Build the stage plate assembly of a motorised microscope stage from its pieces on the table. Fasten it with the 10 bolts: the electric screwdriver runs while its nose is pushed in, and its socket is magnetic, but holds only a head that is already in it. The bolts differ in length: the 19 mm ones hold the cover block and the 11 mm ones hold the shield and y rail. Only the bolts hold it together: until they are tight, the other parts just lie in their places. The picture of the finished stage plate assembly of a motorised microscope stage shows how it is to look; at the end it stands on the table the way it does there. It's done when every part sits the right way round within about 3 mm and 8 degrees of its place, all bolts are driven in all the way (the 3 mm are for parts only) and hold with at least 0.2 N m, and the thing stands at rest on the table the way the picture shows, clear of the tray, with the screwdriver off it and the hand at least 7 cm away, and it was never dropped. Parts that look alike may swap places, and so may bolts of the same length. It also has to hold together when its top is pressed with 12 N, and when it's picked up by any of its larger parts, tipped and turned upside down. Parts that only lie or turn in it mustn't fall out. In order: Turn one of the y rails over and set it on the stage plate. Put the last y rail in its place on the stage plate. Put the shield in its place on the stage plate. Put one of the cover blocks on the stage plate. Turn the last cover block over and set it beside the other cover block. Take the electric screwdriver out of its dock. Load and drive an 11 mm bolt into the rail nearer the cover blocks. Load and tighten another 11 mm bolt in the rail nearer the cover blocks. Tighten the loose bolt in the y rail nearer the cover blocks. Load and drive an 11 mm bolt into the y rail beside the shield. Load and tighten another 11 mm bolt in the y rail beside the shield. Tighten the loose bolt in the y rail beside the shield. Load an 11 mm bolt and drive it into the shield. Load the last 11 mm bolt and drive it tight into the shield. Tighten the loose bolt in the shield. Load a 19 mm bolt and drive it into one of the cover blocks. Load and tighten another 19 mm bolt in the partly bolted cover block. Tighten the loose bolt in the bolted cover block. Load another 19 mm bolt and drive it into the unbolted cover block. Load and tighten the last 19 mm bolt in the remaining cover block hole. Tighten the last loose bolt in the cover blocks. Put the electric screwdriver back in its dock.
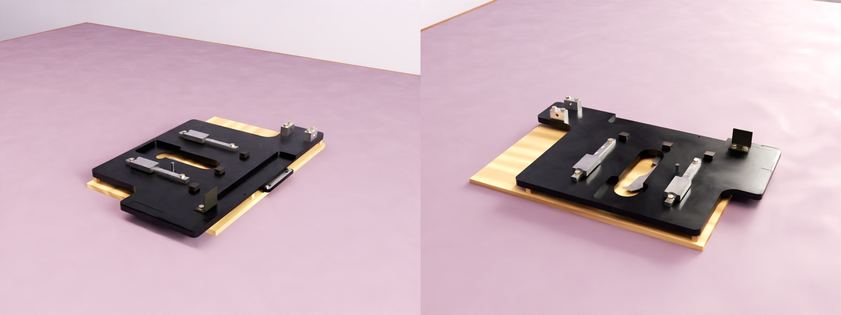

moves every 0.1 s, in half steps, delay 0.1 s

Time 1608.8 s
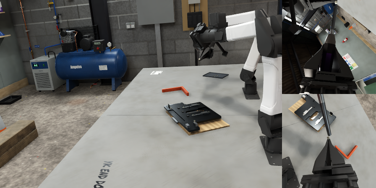C519 R567582607448569449418477552002 L563552585450507586439567459030

L518416484531498505500
hold
hold
L507410481
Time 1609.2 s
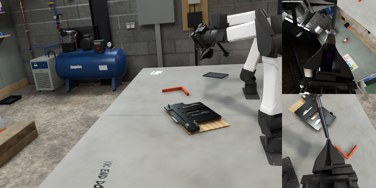C519 R567582607448569449418477552002 L565553585450507586438567459030

hold
hold
hold
hold
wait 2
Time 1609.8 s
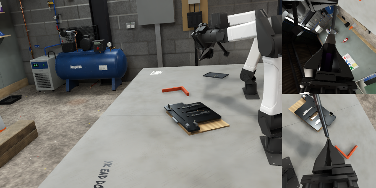C519 R567582607448569449418477552002 L565552585450506586438567459030

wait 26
R505496494496500501500 L503420489527498506500
R503494495499496504500 L502424493524500510500
R503494495500494506500 L501426496522500510500
hold
R503494495500494506500
hold
hold
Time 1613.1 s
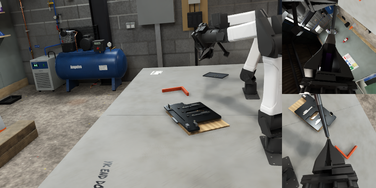C519 R568582607448569449417475551002 L565552585450506586438567459030

R501492496
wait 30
R499498496498500501500
R499502498499502496500
R499502498501502496500
hold
hold
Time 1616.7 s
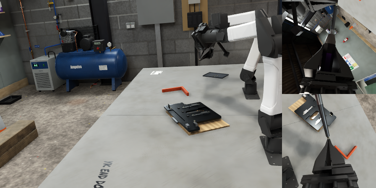C519 R568582607449569449417475550002 L565552585450506586438567459030

R500502500501502496500
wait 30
R501496496500500500500
R500486492495498504500 L503424495525500505500
R499480490493498506500
R498476488492496507500
R498474486 L503428497
R498476486492496507500 L506432498523500506500
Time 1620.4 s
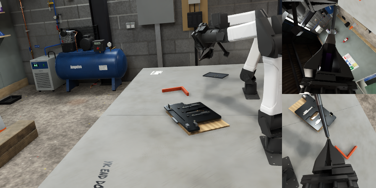C519 R567582606449569449417476550002 L565552585450506586438567459030

R498476486492496507500 L506434498520502504500
L508438500
R500478487 L508440500
hold
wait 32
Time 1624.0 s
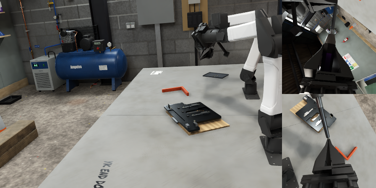C519 R567581606448567447417476550002 L565552585451506587438567459030

R499472484490496509500 L511454503516504504500
R499462477485494513500 L517476509509506502500
R504428457471488523500 L534532517492514494500
R511388434456480534500 L553596524471522488500
R508402443463482530500 L544566520480518489500
R502440466480490516500 L521494513501508498500
R499464482490496509500 L509460508511504501500
R496478493497498505500 L505444503516502504500
